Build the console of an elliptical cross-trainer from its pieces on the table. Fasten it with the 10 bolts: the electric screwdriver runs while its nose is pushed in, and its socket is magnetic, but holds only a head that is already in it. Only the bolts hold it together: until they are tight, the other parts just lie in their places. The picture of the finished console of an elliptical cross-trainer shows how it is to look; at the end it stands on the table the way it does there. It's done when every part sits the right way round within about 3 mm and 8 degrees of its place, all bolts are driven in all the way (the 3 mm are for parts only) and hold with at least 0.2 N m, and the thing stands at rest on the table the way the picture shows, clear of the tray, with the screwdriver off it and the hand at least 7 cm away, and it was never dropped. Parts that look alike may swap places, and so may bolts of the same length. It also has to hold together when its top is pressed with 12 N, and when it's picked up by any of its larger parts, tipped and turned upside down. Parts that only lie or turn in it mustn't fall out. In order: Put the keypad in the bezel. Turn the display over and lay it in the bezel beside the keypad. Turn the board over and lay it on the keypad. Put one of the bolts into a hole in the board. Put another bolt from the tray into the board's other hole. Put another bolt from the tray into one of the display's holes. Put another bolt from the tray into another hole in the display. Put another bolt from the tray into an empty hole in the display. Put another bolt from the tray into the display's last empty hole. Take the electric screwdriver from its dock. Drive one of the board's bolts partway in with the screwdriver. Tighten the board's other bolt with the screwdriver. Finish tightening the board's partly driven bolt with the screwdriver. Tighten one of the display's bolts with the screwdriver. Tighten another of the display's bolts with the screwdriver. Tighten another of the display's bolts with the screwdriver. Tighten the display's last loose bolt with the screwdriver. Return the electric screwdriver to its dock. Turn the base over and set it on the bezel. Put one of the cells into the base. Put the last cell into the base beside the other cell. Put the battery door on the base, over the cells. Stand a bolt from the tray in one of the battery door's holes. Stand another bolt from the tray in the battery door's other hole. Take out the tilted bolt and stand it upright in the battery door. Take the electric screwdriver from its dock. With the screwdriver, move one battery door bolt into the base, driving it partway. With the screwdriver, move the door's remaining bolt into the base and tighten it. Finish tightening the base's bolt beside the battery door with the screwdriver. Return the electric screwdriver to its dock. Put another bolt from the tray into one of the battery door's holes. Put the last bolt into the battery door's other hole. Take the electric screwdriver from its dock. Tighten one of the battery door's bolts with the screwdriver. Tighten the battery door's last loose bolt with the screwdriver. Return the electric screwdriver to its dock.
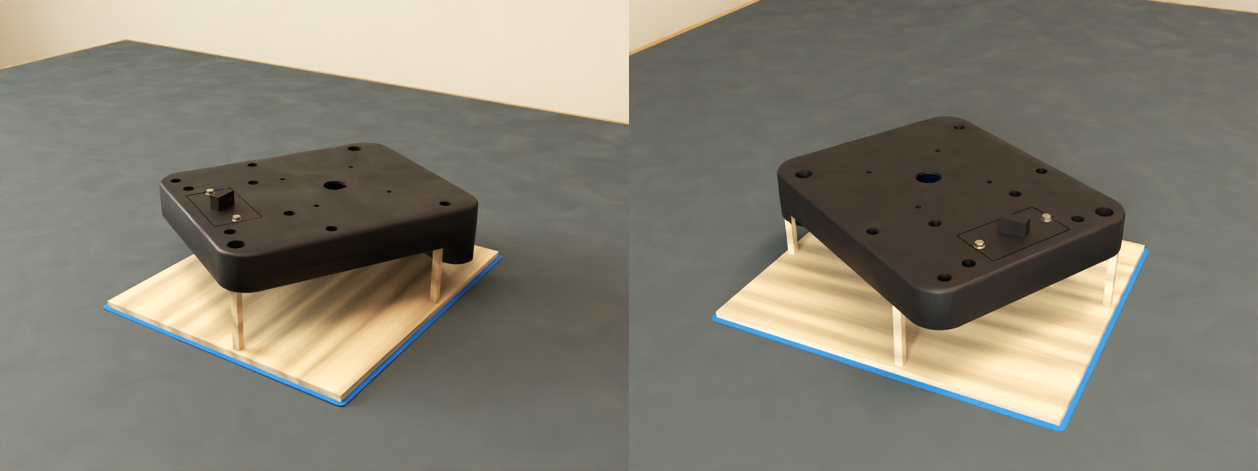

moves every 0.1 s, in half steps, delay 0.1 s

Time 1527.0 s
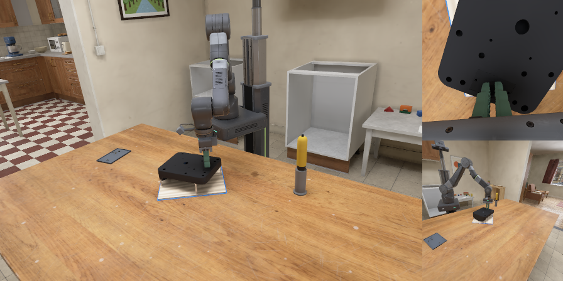C523 R487638502500600500494500600007e507517567

hold
hold
hold
hold
hold
hold
hold
hold
hold
hold
R500500502500500500509
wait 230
R500494502
R499486504
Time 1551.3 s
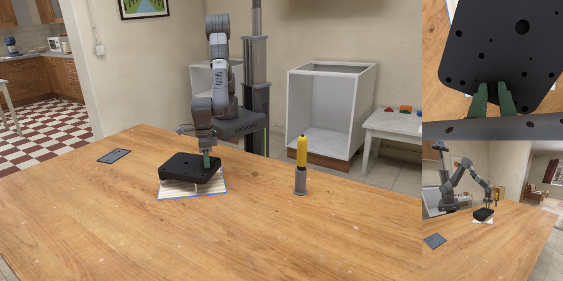C523 R487638502500600500494500600016e507517567

R499482504
R500480502
R500474500
R500464500
R502456500
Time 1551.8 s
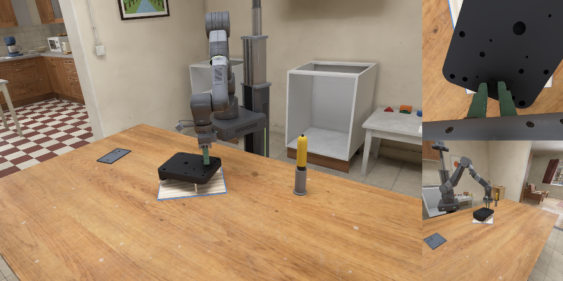C523 R486634502500600500494500600016e507515569

R504456501
R504468501
R502478500
R500488502
hold
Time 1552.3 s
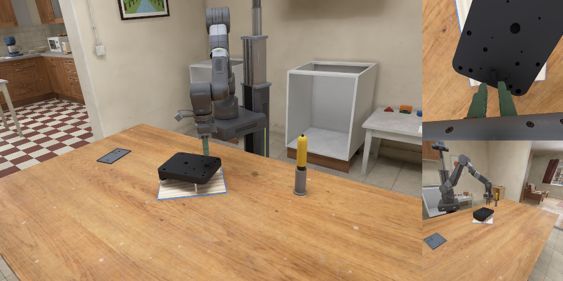C523 R487624502500600500494500600016e508511573

hold
hold
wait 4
B500501500
B497510500
B491524500
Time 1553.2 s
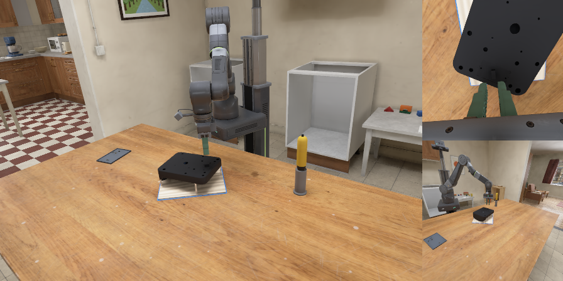C523 R487624502500600500494500600016e508511573

B486538500
B484546500
B484547500
B486541500
B490530500
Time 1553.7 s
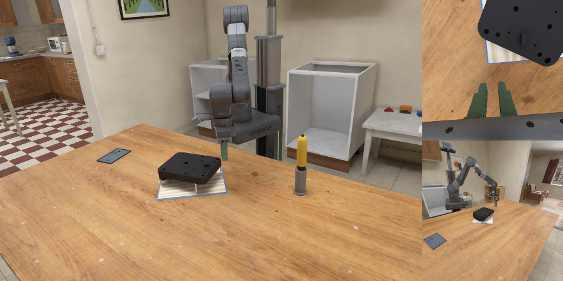C523 R506624486500600500494500600016e524511560

B495515500
hold
hold
hold
hold
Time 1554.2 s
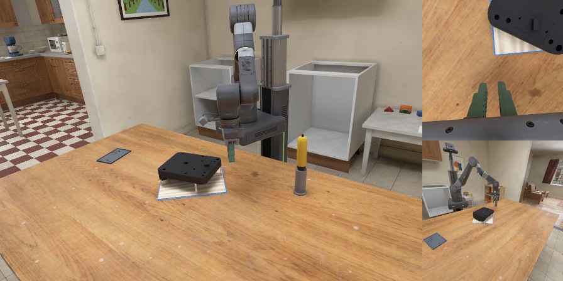C523 R510624483500600500494500600016e531510555

hold
hold
hold
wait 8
R500490502
R499480504500500500495
